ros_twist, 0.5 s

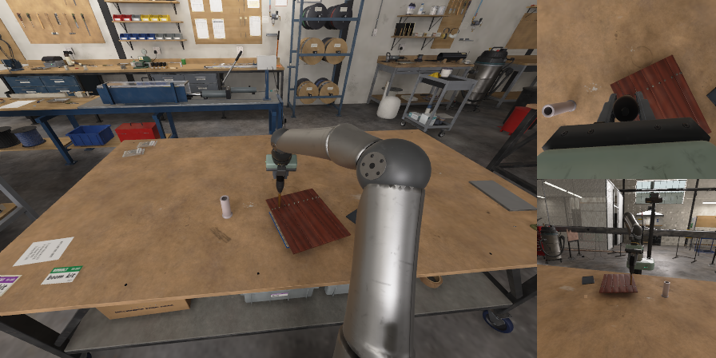R 685 31 973, 42 -5 -91, -11 -99 1, 33. Base. Camera 20 142 1456, 80 -7 -60, -9 -100 0

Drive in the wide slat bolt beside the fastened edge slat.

twist: {linear: {x: 0.001, y: 0.000, z: -0.007}, angular: {x: 0.00, y: 0.00, z: 0.00}}
gripper: {position: 0.001}
cmd_vel: {linear: {x: 0.000, y: 0.000}, angular: {z: 0.000}}
